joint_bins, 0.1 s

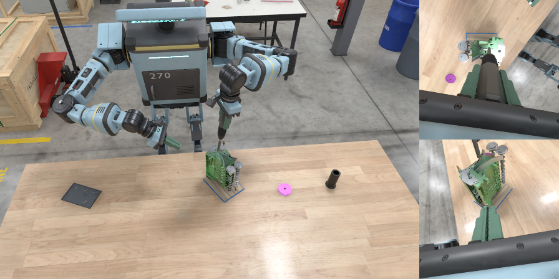R joints 83 36 -75 111 -98 45 -12, 454 15 244, 14 78 -61, 98 -18 -1, 2. L joints 120 42 -84 97 -74 98 -13, 482 201 386, -2 -11 -99, -94 -34 6, 31. Torso joints 476. Base. Camera 1338 77 1191, -69 6 -72, 9 100 0

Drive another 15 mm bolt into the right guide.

129 128 128 128 128 129 128 0 123 126 134 127 136 119 130 0 128 128 128 128
